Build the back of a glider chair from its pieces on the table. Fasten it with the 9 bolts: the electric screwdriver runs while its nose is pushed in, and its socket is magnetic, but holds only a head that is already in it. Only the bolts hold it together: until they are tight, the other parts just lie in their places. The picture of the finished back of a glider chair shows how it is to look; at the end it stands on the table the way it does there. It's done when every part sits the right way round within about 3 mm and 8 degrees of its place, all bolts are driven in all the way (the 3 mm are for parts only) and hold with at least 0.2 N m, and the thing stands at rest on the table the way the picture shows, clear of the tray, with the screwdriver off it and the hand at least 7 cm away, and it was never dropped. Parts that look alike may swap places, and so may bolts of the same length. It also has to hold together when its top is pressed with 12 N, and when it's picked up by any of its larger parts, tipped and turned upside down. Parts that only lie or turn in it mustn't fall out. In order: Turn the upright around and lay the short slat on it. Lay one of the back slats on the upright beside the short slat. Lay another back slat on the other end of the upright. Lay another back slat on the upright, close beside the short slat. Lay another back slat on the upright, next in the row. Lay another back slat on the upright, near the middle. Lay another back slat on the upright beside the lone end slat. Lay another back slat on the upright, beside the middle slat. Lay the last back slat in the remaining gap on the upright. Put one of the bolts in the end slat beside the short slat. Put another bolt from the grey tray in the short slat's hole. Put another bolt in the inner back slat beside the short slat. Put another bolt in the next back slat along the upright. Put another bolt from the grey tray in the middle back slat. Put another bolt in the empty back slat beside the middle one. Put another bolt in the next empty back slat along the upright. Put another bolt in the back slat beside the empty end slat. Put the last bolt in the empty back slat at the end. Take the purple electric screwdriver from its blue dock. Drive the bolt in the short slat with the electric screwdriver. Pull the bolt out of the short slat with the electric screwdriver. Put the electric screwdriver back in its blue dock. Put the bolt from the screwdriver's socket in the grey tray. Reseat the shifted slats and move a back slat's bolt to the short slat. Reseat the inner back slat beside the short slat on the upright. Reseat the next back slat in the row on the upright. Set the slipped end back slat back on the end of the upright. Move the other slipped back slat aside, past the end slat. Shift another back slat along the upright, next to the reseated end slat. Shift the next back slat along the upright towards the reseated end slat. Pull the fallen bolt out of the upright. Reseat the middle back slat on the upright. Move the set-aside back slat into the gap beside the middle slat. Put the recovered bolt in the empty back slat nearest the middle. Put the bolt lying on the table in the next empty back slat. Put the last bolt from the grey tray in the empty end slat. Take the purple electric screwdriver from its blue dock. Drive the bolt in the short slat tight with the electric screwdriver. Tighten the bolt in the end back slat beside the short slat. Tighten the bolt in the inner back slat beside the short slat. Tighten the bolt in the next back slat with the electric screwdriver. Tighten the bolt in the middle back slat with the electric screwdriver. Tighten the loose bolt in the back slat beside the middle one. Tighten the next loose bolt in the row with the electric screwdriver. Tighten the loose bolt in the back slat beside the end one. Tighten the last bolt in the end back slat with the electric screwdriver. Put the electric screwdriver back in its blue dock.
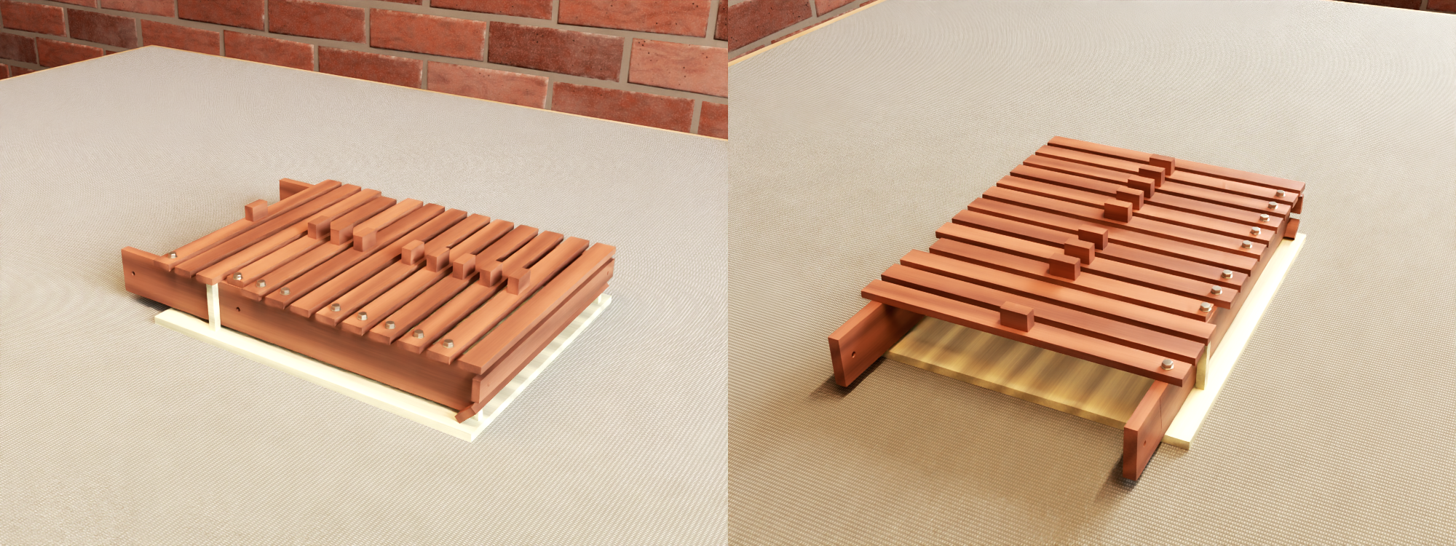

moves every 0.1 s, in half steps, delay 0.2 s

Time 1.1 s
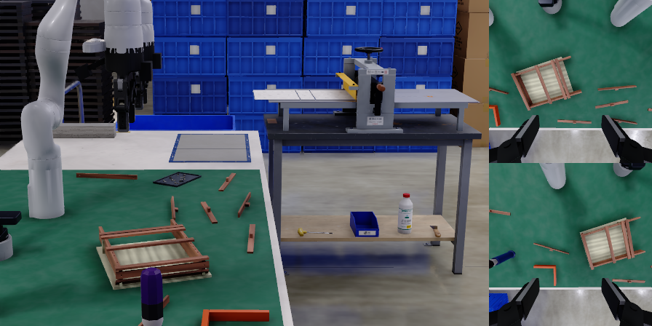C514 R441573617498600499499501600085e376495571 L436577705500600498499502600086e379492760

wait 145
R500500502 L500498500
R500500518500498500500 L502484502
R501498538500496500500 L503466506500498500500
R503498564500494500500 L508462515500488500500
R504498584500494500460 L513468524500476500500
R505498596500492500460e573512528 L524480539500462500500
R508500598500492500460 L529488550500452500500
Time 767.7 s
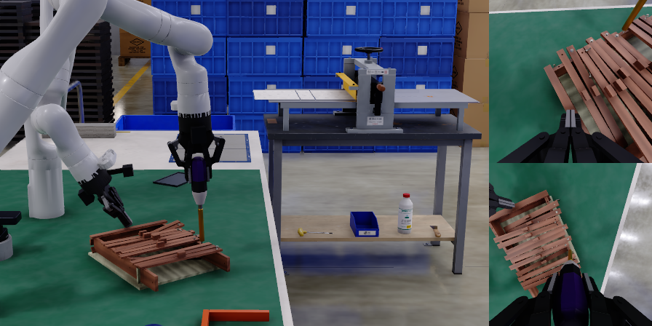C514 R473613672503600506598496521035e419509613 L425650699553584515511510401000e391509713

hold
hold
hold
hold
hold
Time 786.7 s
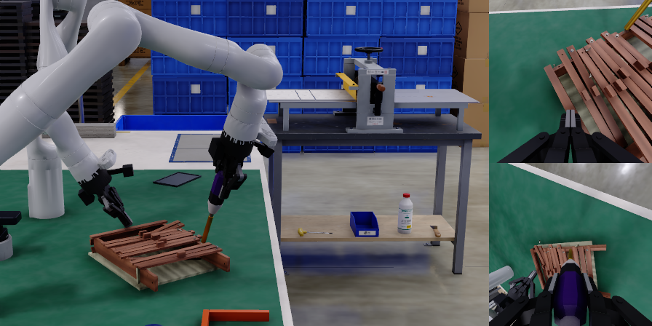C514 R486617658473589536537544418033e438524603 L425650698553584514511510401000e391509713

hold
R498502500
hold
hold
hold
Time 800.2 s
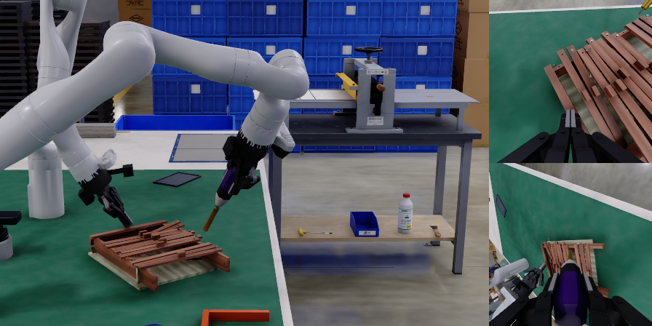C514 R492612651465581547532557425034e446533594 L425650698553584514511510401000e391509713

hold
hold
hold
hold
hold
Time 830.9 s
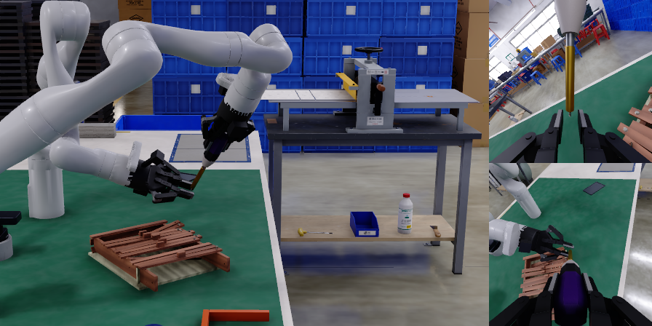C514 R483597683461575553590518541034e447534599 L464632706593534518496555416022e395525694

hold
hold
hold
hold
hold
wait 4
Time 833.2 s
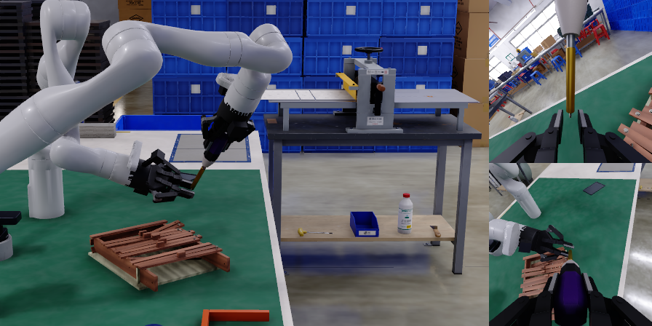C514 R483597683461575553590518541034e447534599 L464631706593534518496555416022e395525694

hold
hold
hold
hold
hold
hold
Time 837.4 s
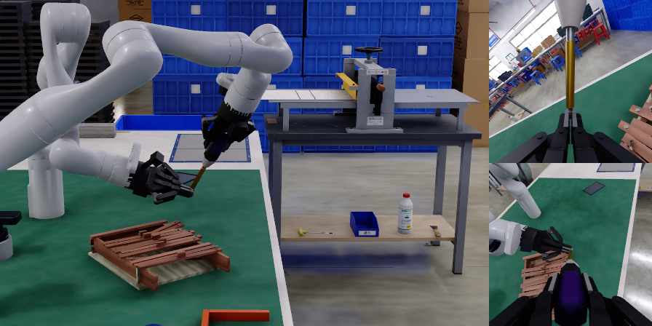C514 R483597683461575553590518541034e447534599 L464633707593534518496555416002e395527693

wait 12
L498500500
L498502502
L498504502
L498504502
L498502502
hold
L500502500
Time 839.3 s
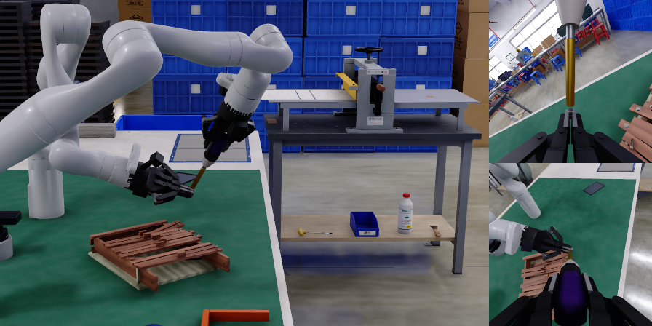C514 R483597683461575553590518541034e447534599 L463634707593534518496555416002e395527692

hold
hold
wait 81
R503492495 L490496501
R507482489 L472492500
R515470480500504498500 L469494510495494505500
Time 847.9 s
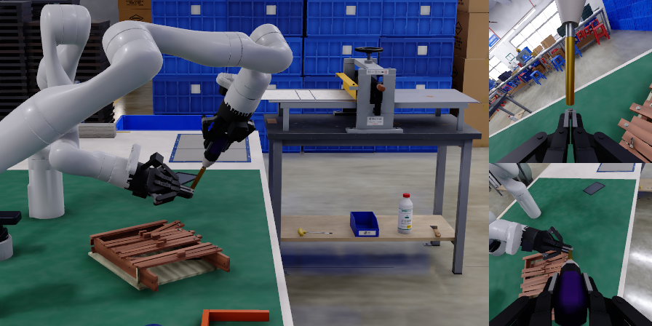C514 R483597683461575553589518541034e447534599 L463634707592534518496555416002e395527692

R522464471498506498500 L486500532486478514500
R529458460494510497500 L511506547477466521500
R534456451489514495500 L530510554469460524500
R532456437489518491500 L539512565467458525500
R520464423487520492500 L540508571467460523500
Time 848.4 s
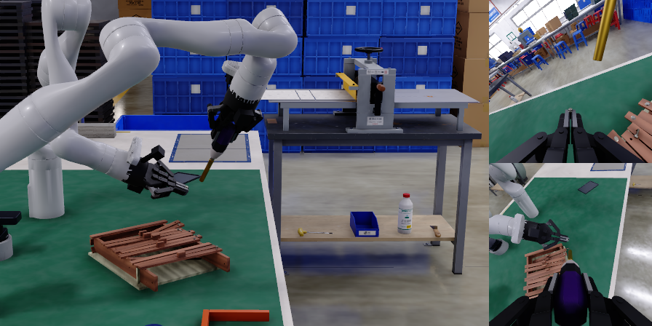C514 R488589675465578553592518535034e446533598 L460634714584546528506544410002e394520700

R506478410487522494500 L537506578467460521500
R491488404485520494500 L536504586466462519500
R484496401485520494500 L533502592468464517500
R478498402485520494500 L528500597470464514500
R478500400485522496500 L524500600471466512500
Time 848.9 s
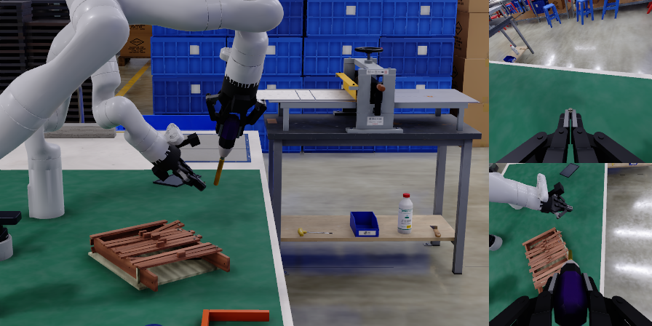C514 R491583656479585548598514517034e434520588 L470636732563568538532522408002e403508726

R478498402483520496500 L520502602473468510500
R478498402484520498500 L517502605477472509500
R479500404484520498500 L512502603479474509500
R479502406484520498500 L506506602479474509500
R477498408484520500500 L502510603481474507500
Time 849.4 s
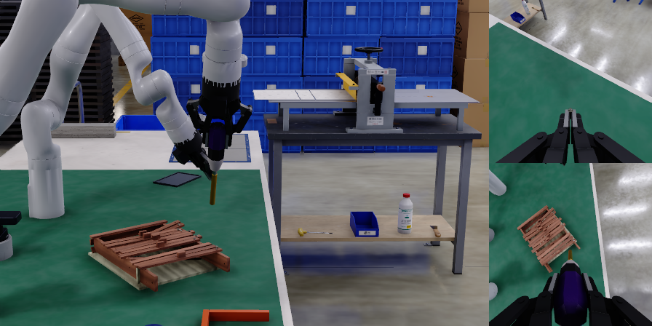C514 R485583630491592538599511496034e415507579 L476636759544583535557505418002e405502748

R479494406484520500500 L496512604483476508500
R479498404484520500500 L491514606483476508500
R477500404484522500500 L486514605483476506500
R475500405484522502500 L482516603483476506500
R474498403484520502500 L478514602483476508500
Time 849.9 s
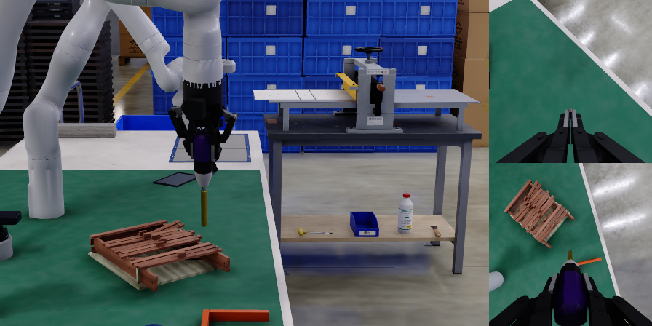C514 R479583604498597525597508476034e402501577 L476639787530591529575497434002e407502770

R474500403484520502500 L474514603485476508500
R477500404484520502500e479494493 L470514603485476508500e486518585
R477498406482520504500 L466514602485476508500
R477496408485520506500 L463512600485476508500
R478494414486518504500 L459516595485476508500
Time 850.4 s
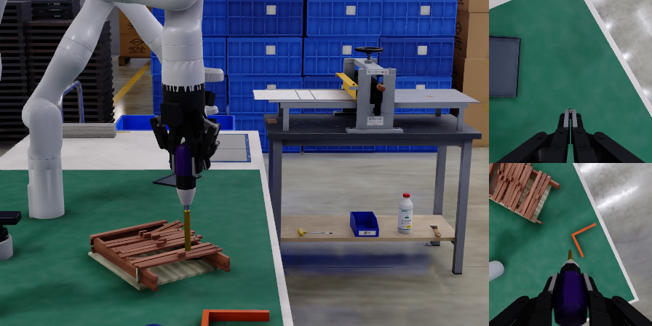C514 R472584576500600510589504455034e393498576 L469643817516597520589494455002e404506795

R478494416490514503500 L452516593485476508500
R480494414 L444518591485474510500e477526566
R483494407 L441518583485474510500
R487494409 L442520575487476508500e469534569
R490494415498500500500 L449522566489478508500
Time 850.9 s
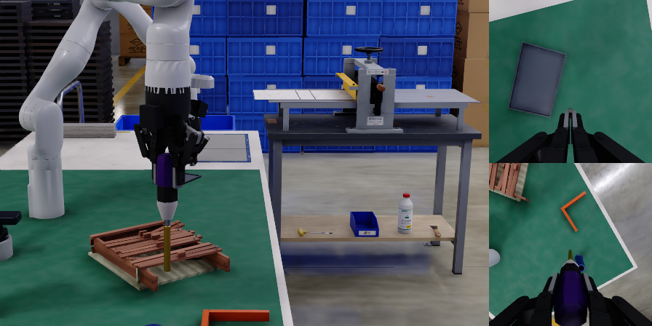C514 R466582552498600501583502444034e391498573 L457647842505599509597497477002e398512815

R489502421 L456522548491482507500
R488516431 L468522531493488505500
R491528449 L480522519498492502500
R496536470 L491520507
R498540486 L500512500
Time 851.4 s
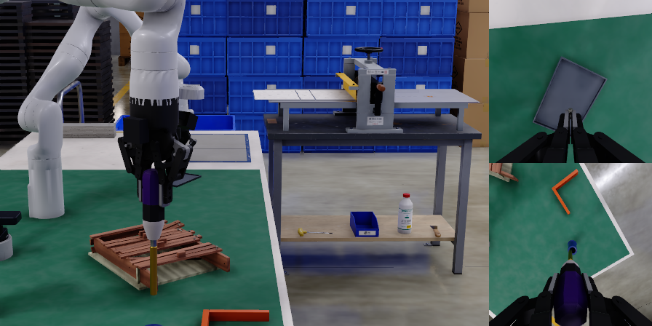C514 R463584531498600501583502444034e393501565 L445652856499600500600501493002e392520829

R499534494
R500526498 L500502500
R500518500
R500512500 L500500500
R500508500
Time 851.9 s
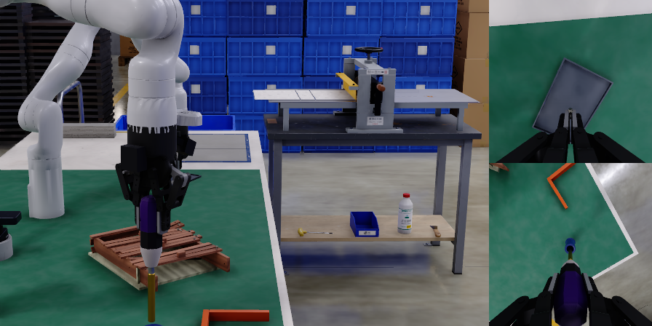C514 R463594528498600501583502444034e393502562 L445654856498600500600502494002e393521831

hold
hold
hold
hold
hold
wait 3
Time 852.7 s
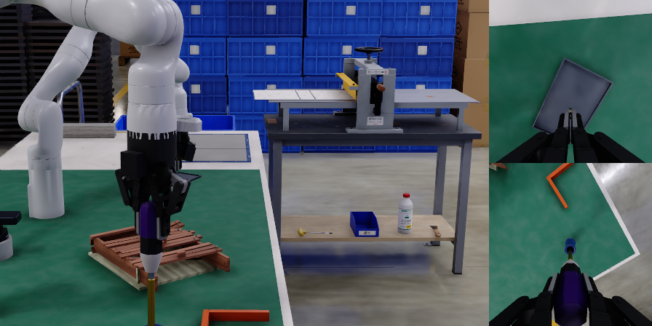C514 R462595528498600501583502444034e394502562 L445654856498600500600502494002e393521831

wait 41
R500500500 L500502500
R500508500 L500508500
R498520500 L500516500
R498532500 L500522500
R498538500 L500522500
R498546500 L500518498
R500552500 L500516498
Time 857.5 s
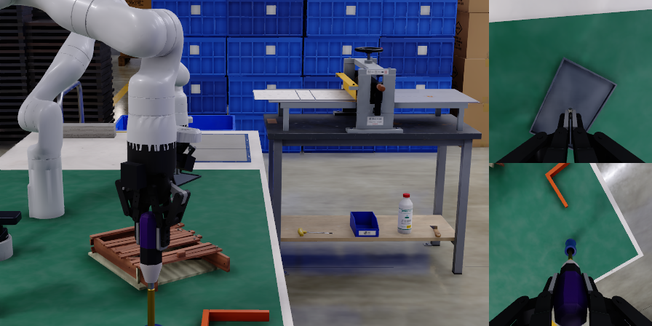C514 R462600528498600501583502444034e394503561 L445657856498600500600502494002e394523832

R502554500 L500512500
R502548500e510512483 L500510500
R500540500
R500534500 L500504500
R498530502
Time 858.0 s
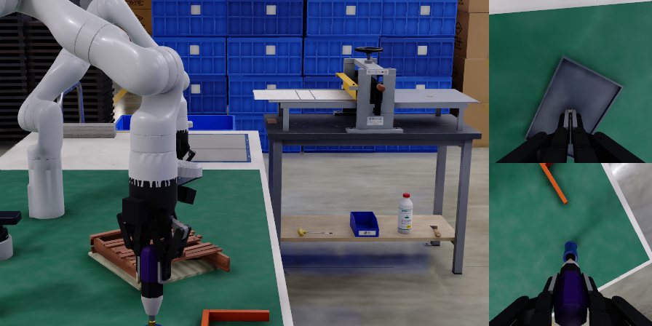C514 R462614528498600501583503444034e397505558 L445661856498600500600502494002e395525833

R500524500
R500518500
R500514500
R500508500
R500504500
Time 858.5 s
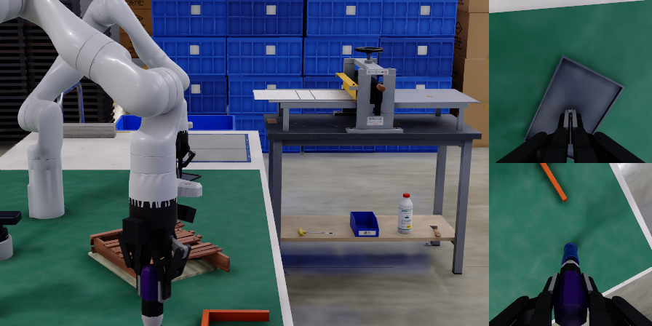C514 R462622528498600501583502444034e399507556 L445662856498600500600502494002e395525833

R500502498
hold
R500500498
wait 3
R500502498500500500522 L500500500498500500514
L500500500498500500505
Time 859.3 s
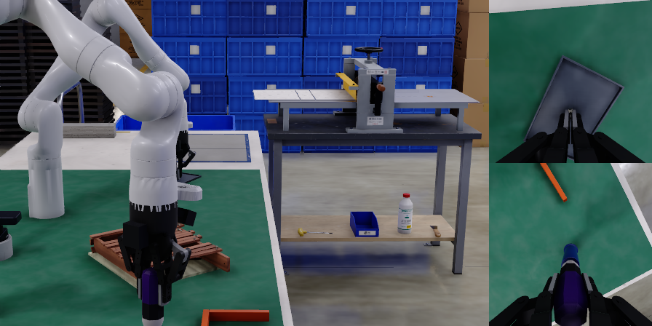C514 R462623529498600501583503444034e399507555 L445662856498600500600502494002e395525833

L500500500500500500500
hold
L500500500
hold
hold
